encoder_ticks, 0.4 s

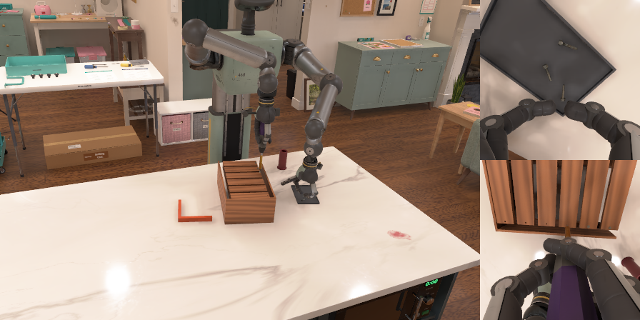R joints 122 23 -119 107 -67 21 -2, 517 -111 1037, 4 0 -100, -99 12 -4, 23, tips 0 -10 144, 23 -9 141, 0 30 146, -23 -8 141. L joints 81 6 -111 57 -68 8 -19, 593 64 789, -6 -2 -100, 95 32 -7, 8, tips 0 14 129, 23 -102 129, 0 -12 131, -23 -103 129. Torso joints 757. Base. Camera 1864 -816 1729, -81 36 -46, 38 92 5
3432,2314,697,3264,1288,2282,2026,23,0,-10,144,23,-9,141,0,30,146,-23,-8,141,2974,2121,786,2697,1269,2136,1836,8,0,14,129,23,-102,129,0,-12,131,-23,-103,129,757,0,0,2048

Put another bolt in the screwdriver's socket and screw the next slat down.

3430,2308,687,3266,1302,2277,2032,8,0,14,129,23,-9,141,0,-5,132,-23,-8,141,2975,2122,786,2698,1268,2136,1836,8,0,13,129,23,-103,129,0,-12,131,-23,-102,130,756,0,0,2048
